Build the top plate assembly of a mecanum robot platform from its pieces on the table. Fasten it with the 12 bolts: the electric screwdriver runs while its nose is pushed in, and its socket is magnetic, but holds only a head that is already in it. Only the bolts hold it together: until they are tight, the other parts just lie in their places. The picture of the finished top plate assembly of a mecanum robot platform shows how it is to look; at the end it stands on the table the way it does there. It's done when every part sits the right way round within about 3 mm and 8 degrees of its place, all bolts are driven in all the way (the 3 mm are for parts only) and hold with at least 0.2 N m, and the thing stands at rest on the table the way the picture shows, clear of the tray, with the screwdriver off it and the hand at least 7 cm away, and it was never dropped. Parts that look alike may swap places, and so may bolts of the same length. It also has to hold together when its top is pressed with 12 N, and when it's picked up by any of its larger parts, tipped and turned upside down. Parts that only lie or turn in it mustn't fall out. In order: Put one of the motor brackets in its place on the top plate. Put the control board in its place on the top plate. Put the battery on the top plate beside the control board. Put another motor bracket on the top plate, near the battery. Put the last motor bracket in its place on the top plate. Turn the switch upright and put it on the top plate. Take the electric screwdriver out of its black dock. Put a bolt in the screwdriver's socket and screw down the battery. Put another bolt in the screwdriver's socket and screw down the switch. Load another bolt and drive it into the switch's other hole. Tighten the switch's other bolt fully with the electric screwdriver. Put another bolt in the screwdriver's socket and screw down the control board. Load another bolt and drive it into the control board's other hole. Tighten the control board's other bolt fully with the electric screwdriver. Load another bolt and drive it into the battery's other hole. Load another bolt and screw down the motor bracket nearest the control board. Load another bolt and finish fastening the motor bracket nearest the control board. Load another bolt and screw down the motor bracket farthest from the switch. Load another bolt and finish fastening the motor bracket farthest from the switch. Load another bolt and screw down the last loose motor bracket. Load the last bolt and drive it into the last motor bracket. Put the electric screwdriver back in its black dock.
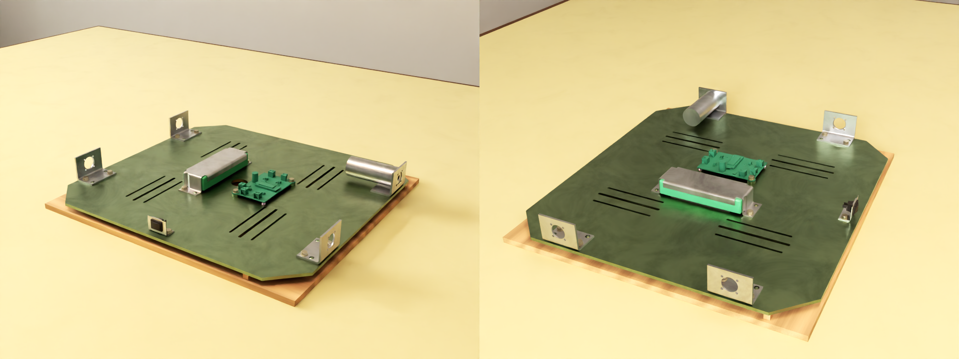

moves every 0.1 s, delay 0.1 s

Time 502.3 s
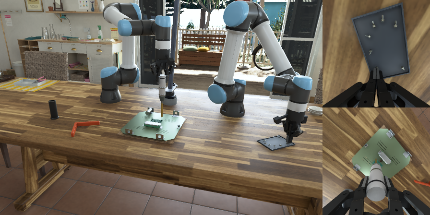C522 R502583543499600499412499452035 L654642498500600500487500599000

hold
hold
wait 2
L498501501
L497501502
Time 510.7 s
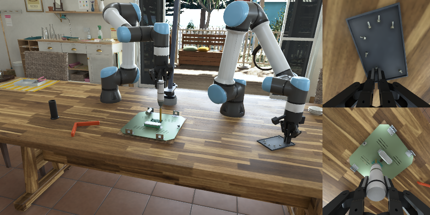C522 R500591545499600499412499452035 L653644500500600500486500599005

hold
R500499500
hold
hold
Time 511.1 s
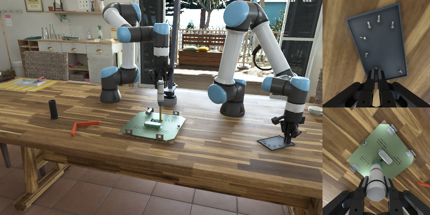C522 R500591545499600499412499452035 L653644500500600500486500599005

hold
R500500500
hold
R500500500
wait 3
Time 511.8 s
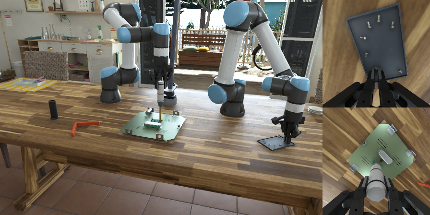C522 R500591545499600499412499452035 L653644500500600500486500599005

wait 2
R500501500
R500504500
R500506500
R499506501
R500505501500500500500
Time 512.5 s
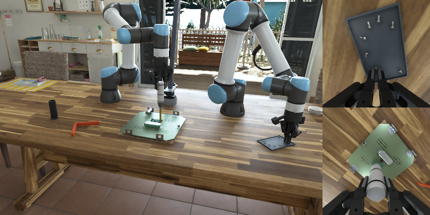C522 R500592545499600499412499452035 L653644500500600500486500599005

hold
R500504501
hold
R499504501
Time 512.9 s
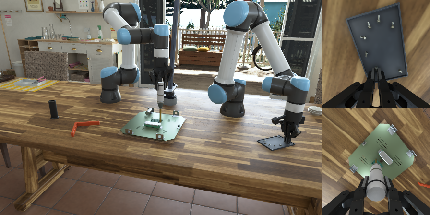C522 R500593545499600499412499452035 L653644500500600500486500599005

R499505501
R499505500
hold
hold
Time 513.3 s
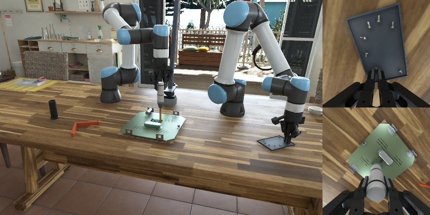C522 R500593545500600499412499452035 L653644500500600500486500599005

R500505500
hold
hold
hold
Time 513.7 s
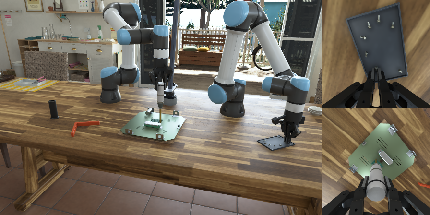C522 R500593545500600499412499452035 L653644500500600500486500599005

R500505501
hold
hold
R499505501
